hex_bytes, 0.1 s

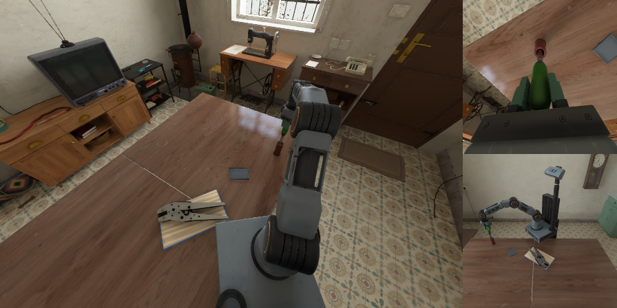R 292 533 623, 0 100 0, -69 0 -72, 31. Base. Camera 779, 0 78 62, 100 0 0

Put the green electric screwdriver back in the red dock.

7F6803888800800800FFF800800800
